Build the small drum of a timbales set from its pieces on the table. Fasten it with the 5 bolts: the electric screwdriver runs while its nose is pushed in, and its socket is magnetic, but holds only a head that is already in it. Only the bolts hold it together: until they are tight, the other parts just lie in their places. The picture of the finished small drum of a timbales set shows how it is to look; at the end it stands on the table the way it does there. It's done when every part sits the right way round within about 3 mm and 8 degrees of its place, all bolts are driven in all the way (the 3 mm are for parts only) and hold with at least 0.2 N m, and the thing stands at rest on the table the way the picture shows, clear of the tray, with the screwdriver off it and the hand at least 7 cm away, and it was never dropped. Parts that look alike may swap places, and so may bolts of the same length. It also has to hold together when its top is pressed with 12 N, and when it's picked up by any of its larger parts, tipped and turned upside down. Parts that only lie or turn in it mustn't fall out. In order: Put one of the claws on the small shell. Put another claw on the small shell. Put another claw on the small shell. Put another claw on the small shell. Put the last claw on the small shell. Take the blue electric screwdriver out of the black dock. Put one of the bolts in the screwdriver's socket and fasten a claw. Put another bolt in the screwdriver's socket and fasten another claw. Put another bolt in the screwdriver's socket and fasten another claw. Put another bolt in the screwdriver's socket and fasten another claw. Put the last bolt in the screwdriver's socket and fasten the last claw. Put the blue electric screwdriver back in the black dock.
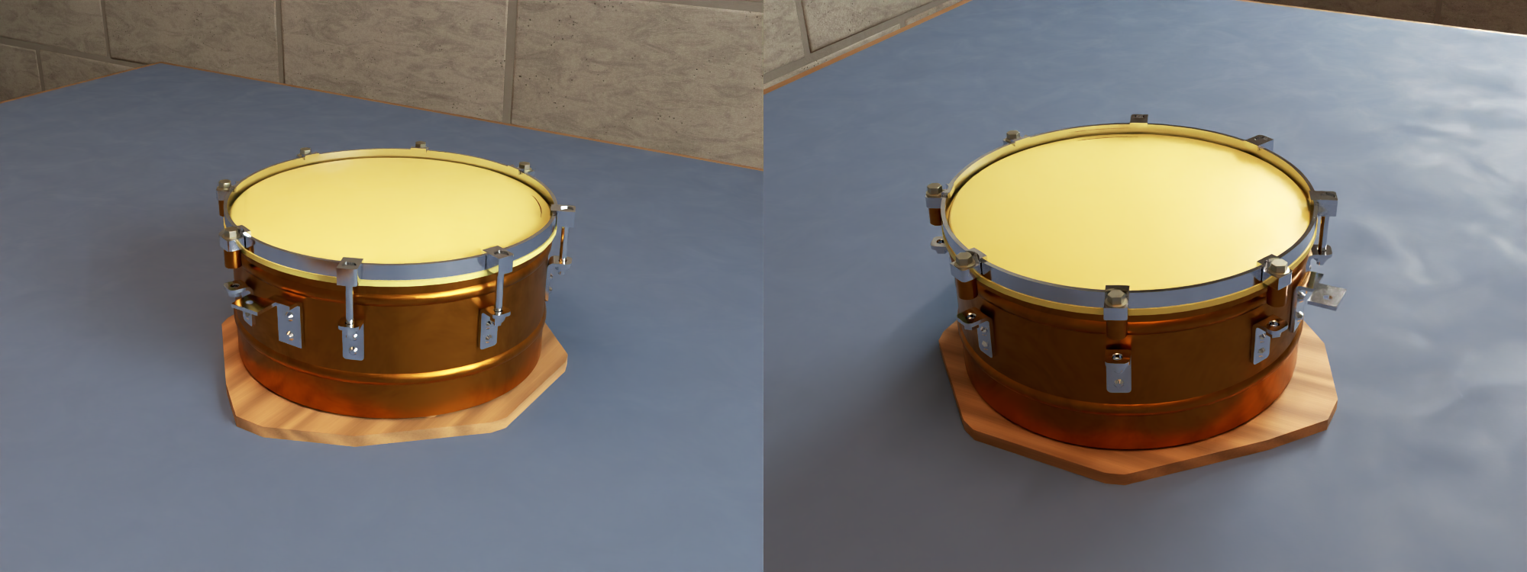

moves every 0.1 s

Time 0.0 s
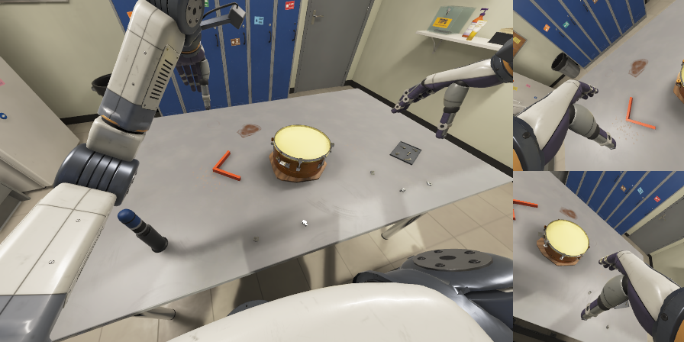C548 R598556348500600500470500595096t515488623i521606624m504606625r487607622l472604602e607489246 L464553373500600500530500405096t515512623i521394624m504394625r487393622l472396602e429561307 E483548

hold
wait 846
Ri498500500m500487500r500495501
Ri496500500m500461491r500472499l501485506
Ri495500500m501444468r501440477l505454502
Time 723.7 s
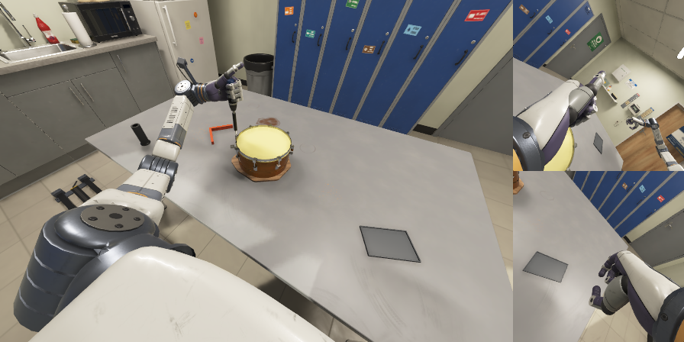C548 R628575278501600501530499595010t518529607i518565607m507543574r490540566l479539560e628550175 L488558395567492426427515433000t566405580i521465566m505468562r489469563l473463569e427595338 E532548

L500503500
R500500500 L500502499
L500502499
L500502499
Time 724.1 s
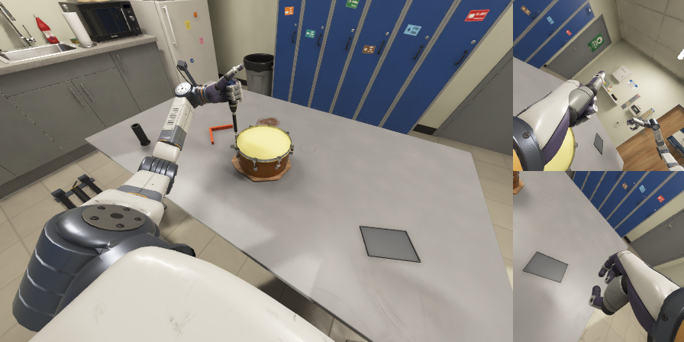C548 R628575278501600501530499595010t518529607i518565607m507543574r490540566l479539560e628550176 L488560395567492426428515432000t566405580i521465566m505468562r489469563l473463569e427596338 E532548

L500502500
hold
hold
hold
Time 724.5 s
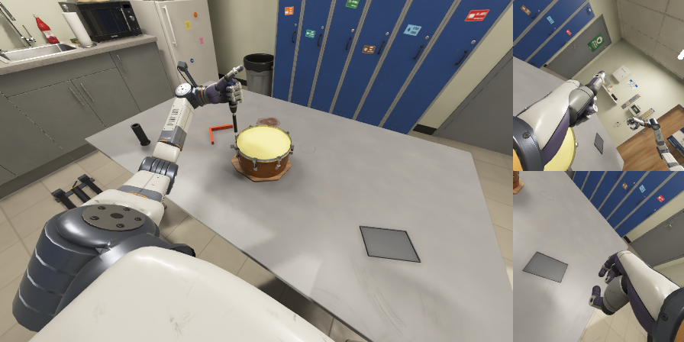C548 R628575278501600501530499595010t518529607i518565607m507543574r490540566l479539560e628550176 L488560395567492426428515432000t566405580i521465566m505468562r489469563l473463569e427596337 E532548

L499500499
L500500498
L501500498
L502499500
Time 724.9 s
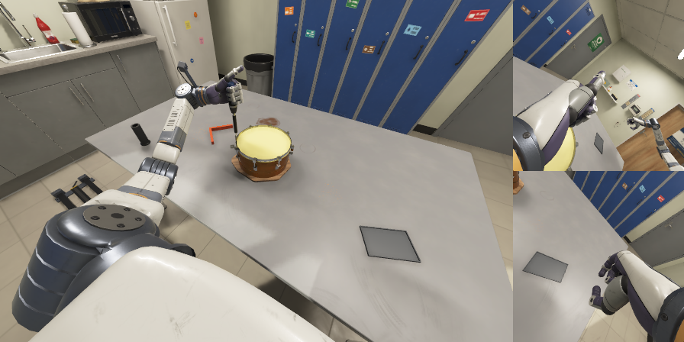C548 R628575278501600501530499595010t518529607i518565607m507543574r490540566l479539560e628550176 L488560394567492426428515432000t566405580i521465566m505468562r489469563l473463569e427597337 E532548

L502499501
L501499502
L499499501
L498499499
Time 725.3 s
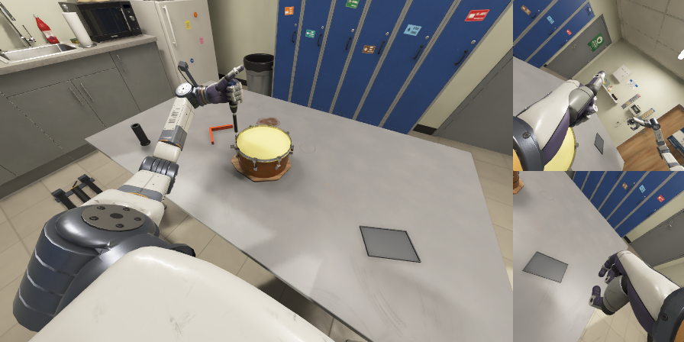C548 R628575278501600501530499595010t518529607i518565607m507543574r490540566l479539560e628549176 L488560395567492426428515432000t566405580i521465566m505468562r489469563l473463569e427596338 E532548

L498500498
L500501499
hold
L501501500
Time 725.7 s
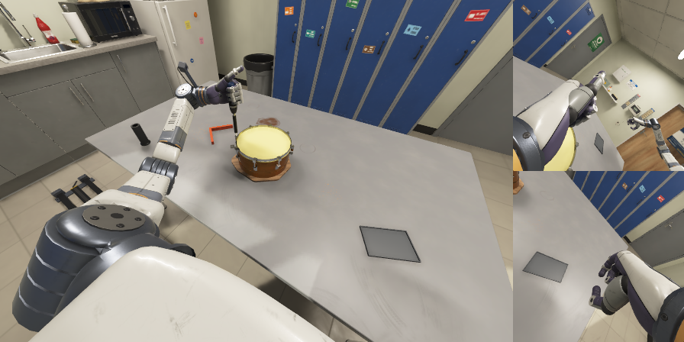C548 R628575278501600501530499595010t518529607i518565607m507543574r490540566l479539560e628550176 L488561395567492426428515432000t566405580i521465566m505468562r489469563l473463569e427597337 E532548

hold
L500501499
L500501499
L500501499
